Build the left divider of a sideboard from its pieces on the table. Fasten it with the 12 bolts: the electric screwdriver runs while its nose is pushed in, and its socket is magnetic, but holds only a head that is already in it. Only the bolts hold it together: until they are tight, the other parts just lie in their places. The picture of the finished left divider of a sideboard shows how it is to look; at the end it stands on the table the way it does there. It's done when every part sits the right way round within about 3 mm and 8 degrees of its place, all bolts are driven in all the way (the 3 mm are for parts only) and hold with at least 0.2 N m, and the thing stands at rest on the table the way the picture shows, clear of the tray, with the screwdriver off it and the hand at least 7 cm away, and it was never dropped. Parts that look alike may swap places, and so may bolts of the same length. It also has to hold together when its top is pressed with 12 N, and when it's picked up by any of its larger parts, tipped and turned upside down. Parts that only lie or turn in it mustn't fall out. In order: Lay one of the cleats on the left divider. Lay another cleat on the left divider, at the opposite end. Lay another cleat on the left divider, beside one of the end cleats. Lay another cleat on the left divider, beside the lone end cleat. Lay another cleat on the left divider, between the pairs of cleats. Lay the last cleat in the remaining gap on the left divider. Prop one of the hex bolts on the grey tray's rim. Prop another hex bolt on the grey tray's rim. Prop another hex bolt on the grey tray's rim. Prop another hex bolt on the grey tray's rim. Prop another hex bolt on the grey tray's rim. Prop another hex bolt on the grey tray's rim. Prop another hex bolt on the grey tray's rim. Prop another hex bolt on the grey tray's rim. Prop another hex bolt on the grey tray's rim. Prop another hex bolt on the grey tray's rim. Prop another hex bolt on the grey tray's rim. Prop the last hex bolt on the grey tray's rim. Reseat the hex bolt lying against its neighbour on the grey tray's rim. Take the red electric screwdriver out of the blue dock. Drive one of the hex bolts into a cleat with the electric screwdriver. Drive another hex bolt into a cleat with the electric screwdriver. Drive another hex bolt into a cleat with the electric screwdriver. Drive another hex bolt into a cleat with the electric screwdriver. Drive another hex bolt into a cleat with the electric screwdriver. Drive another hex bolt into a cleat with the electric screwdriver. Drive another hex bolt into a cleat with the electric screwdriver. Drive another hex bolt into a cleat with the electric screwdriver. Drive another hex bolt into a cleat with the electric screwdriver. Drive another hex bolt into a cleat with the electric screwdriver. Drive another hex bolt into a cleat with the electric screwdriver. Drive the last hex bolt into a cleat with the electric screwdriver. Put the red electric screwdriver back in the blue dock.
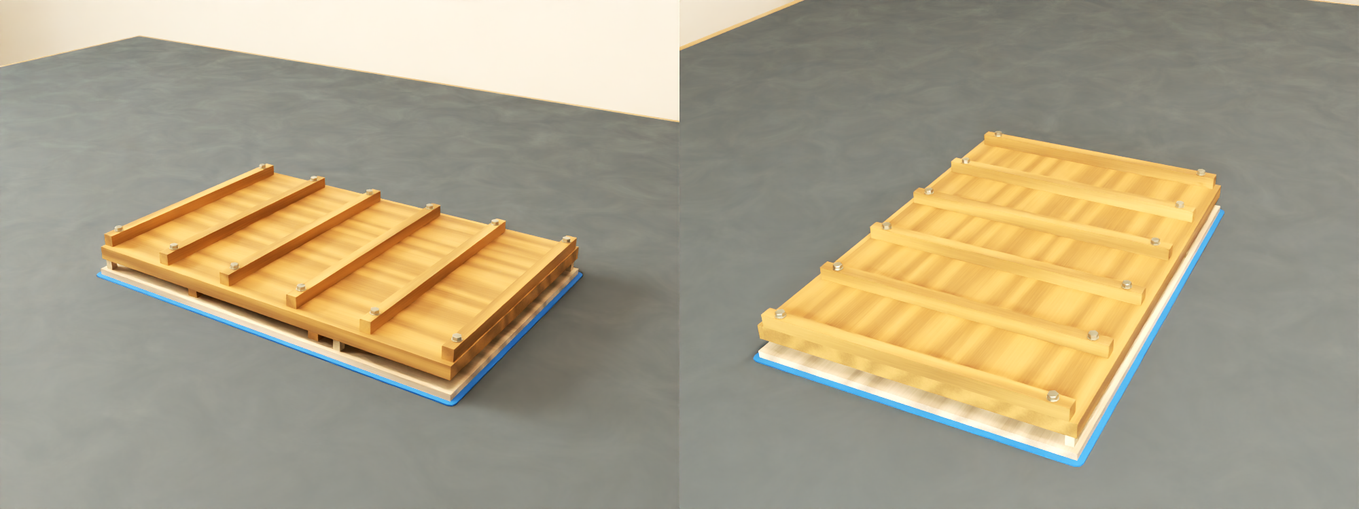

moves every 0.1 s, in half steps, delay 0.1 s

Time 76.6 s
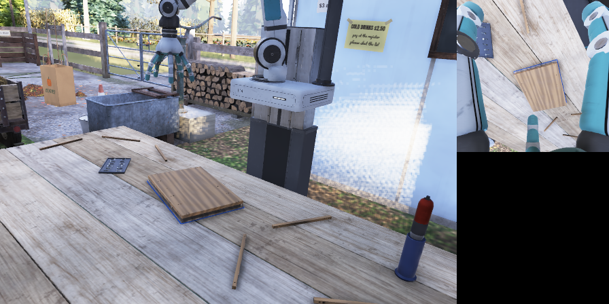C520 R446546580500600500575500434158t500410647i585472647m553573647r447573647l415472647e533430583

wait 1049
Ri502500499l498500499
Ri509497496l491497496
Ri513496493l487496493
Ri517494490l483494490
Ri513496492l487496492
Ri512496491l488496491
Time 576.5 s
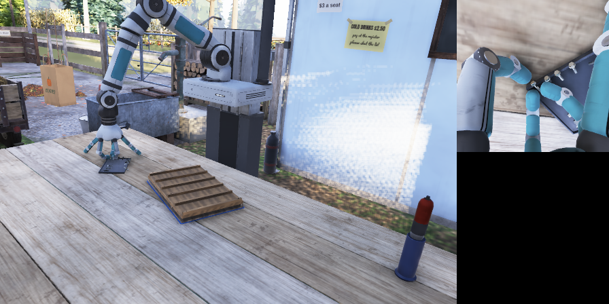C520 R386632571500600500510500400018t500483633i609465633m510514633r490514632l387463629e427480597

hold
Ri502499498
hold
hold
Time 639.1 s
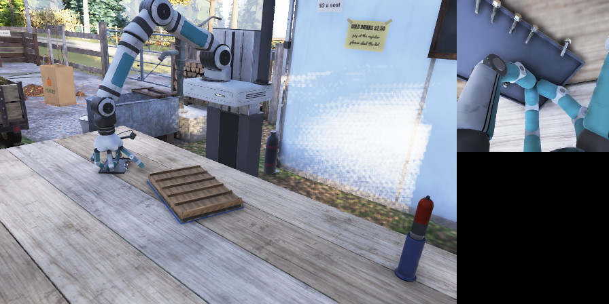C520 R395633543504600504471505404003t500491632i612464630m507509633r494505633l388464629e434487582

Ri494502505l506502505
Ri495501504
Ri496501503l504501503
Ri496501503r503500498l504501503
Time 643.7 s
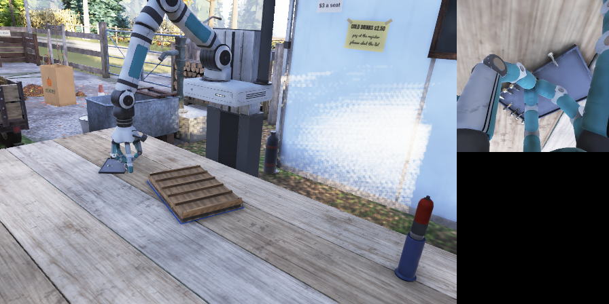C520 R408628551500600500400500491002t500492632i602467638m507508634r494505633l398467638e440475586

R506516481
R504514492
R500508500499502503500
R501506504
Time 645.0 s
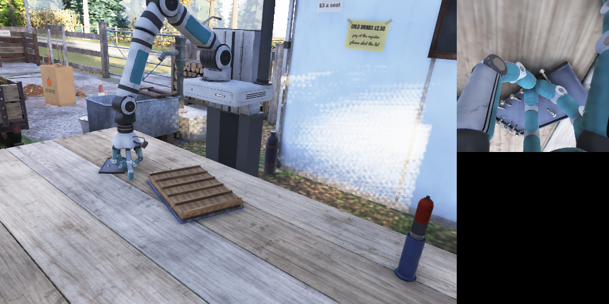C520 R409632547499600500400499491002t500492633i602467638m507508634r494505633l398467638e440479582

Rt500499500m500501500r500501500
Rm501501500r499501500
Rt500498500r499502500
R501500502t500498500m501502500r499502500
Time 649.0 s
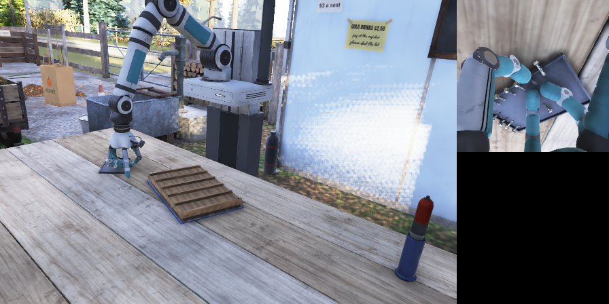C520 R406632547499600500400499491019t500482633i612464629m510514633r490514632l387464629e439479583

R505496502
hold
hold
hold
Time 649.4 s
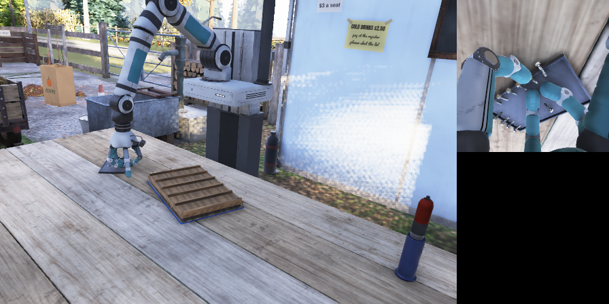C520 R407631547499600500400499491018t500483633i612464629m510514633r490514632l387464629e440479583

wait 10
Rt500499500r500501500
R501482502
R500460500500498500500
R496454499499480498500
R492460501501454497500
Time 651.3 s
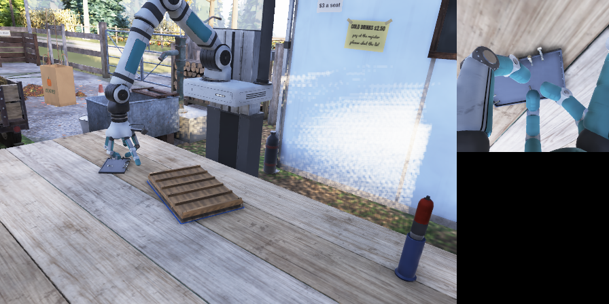C520 R404622547501600501416501446020t500482633i612464629m510514633r490515633l387464629e442473586

R485504499503410497500
R486502496502410499500
R488502496502410499500
R486502496503410501500
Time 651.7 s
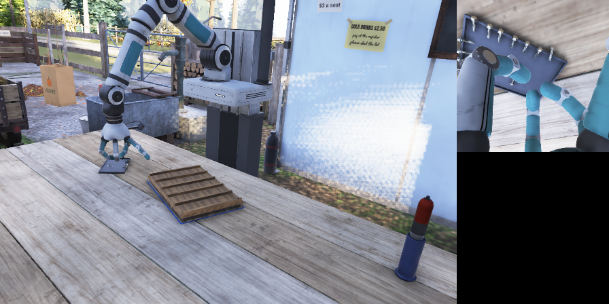C520 R401623546501600503469503405020t500482633i612464629m510514633r490515633l387464629e440476585

R484502497503410501500
R484502497503410501500
R484502497503410501500
R484502497503412501500
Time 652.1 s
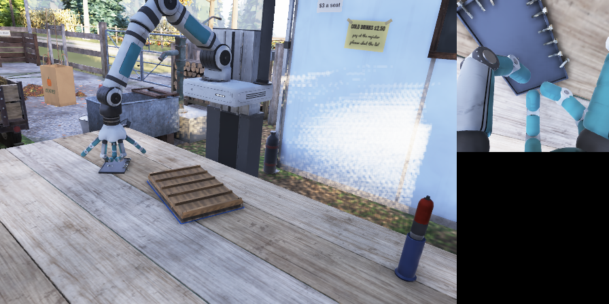C520 R398624545499600505529505404020t500482633i612464629m510514633r490515633l387464629e439478584

R485502499503412503500
R487502498501410504500
R487500498501410502500
R487500498501412502500
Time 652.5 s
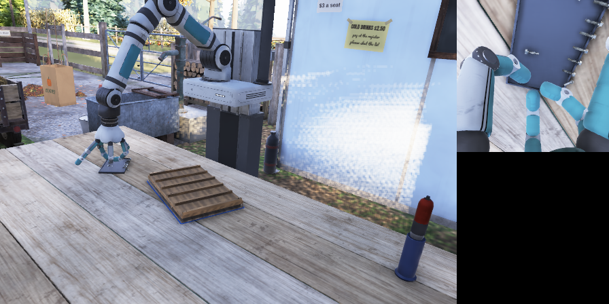C520 R394624543493600504587508451020t500482633i612464629m510514633r490515633l387464629e439479584

R487502498499422504500
R489502499499438503500
R494500502501462502500
R499498503500484500500
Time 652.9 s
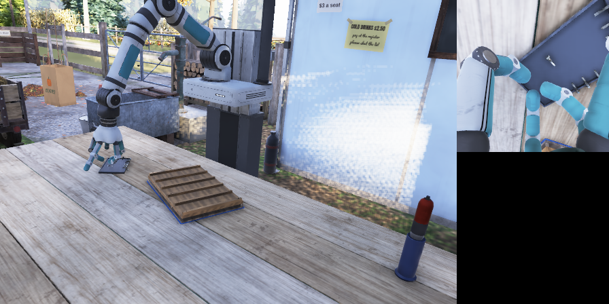C520 R391625542490600499599510508020t500482633i612464629m510514633r490515633l387464629e438479585

hold
hold
hold
hold
hold
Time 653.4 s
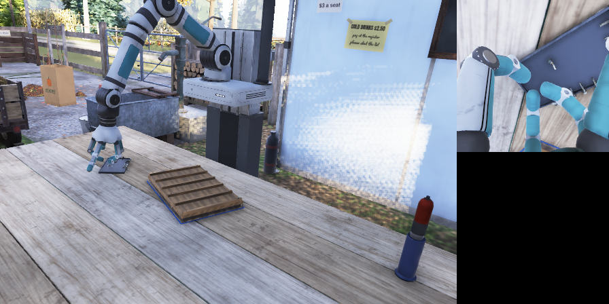C520 R391625542490600499598510514020t500482633i612464629m510514633r490515633l387464629e438479585

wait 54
R499498503
R497508516
R496518531500502500500
R495522534
R494520527498502501500
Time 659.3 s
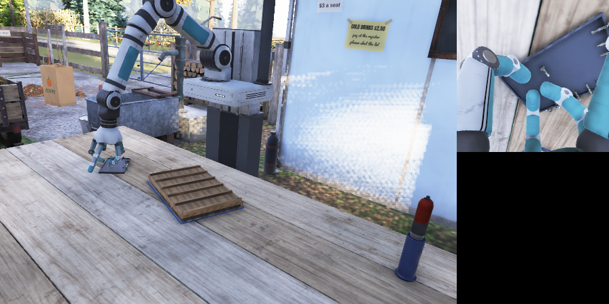C520 R390628546490600499599510514020t500482633i612464629m510514633r490515633l387464629e436479585

R498516518
R499514509
R499510504
R501506502
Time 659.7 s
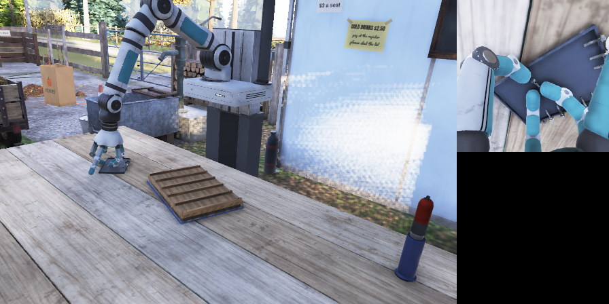C520 R390632549490600498599510513020t500482633i612464629m510514633r490515633l387464629e434481586

R501502502
R501502502
hold
hold
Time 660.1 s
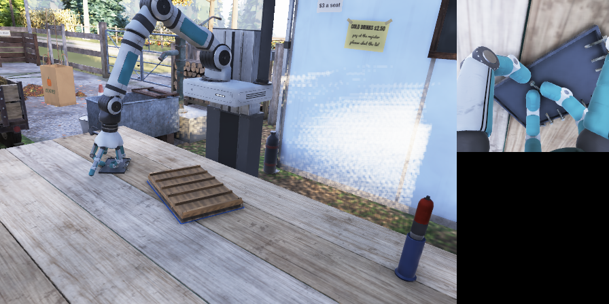C520 R390633549490599498599510513019t500482633i612464629m510514633r490515633l387464629e434482586

hold
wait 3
Rt500503500m498497500r502497500
Rt500505500m497496500r503496500
Rt500505500m497496500
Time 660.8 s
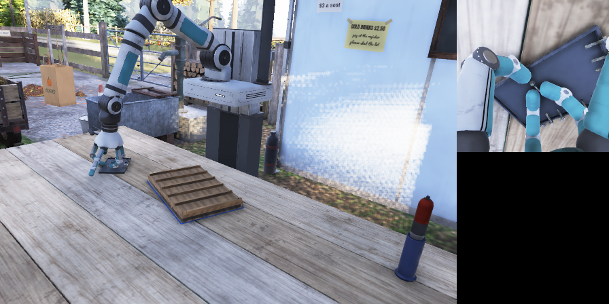C520 R390633549490599498599510513019t500482633i612464629m510514633r490514633l387464629e434482586

Rt500505500m497496500r503496500
Rt500505500m497496500r503496500
Rt500505500m497496500r503496500
Rt500505500m496495500
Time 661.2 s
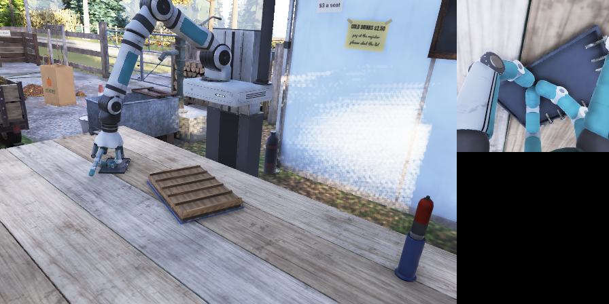C520 R390633549490599498599510513006t500490633i612464629m507509633r493509633l387464629e434482586

Rt500500499m495495501r500500499
Rt500502498i499500501m498499498r502498498l501500501
Ri497501503m498500497r503498497l504501504
Rt500503499i495501504m499501497r504497497l505501505
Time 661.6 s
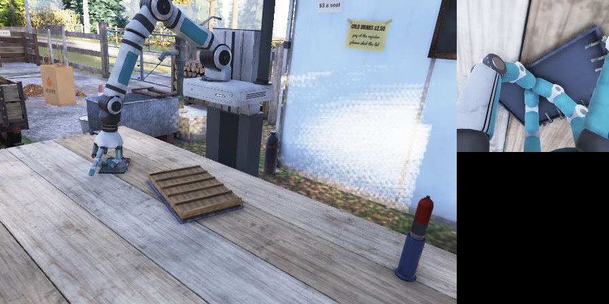C520 R390633549490599498599510513002t500491632i612464629m505504634r492509634l387464629e434482586

Ri494502505
Ri494502505r503497498l503501503
Rm497500499
Ri496501503
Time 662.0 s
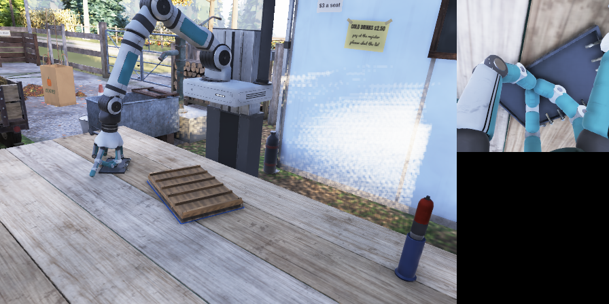C520 R390633549490599498599510513002t500493632i607465634m506505633r493508633l393465634e434482586

R500480500500508500500i496501503
R502456499500518500500l501500500
R510456499500542500500
R518474496501570497500l501500501
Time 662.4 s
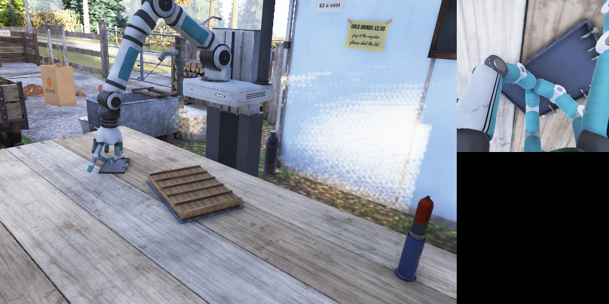C520 R390628549490599499599510506002t500493632i602467638m506505633r493508634l393465635e435479587

R519490494501586496500t500502498l504502503
R517496494499592496500
R516498497497594499500l502501501
R518498496497594499500l502500501
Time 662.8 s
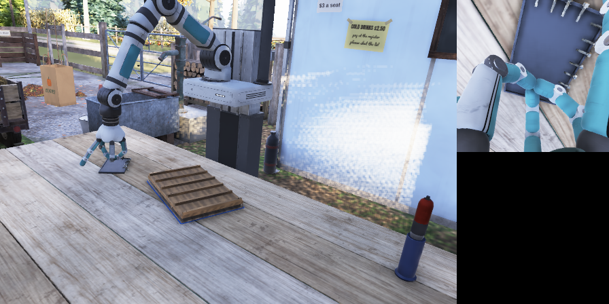C520 R394625548494600504580508441002t500493632i602467638m506505633r493508634l398467638e438478586

R518500496497592497500
R518500498497592497500l501500501
R520498497497594499500
R520498495497594499500
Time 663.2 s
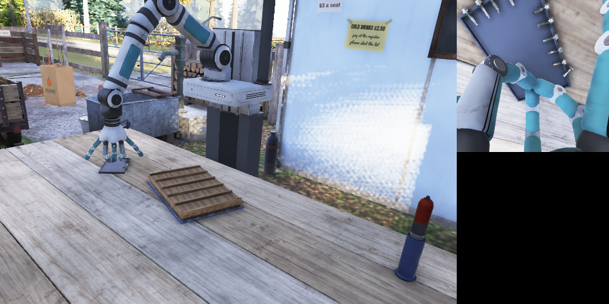C520 R398625547499600505523505403002t500493632i601467638m506505633r493508634l398467638e438478585

R518498496496592499500
R518498498496592501500
R518498498498594501500m497501500
R518498498496594501500
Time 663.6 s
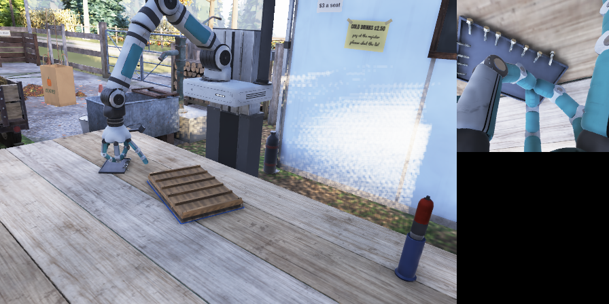C520 R402625546501600503462503408002t500493632i601467638m506505633r493508634l398467638e440477584

R520498497497592503500r504497498
R520498497499592503500m497500499
R516504497498584501500r504497497
R515514499498572501500
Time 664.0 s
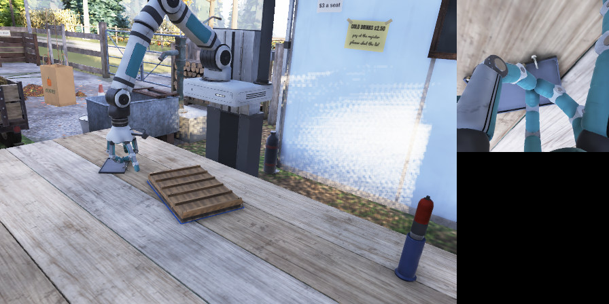C520 R406625544501600501407501463002t500493632i601467638m506506634r493508634l398467638e442476584

R510512503499548503500t500501499
R505504502
hold
R500498500500500500500
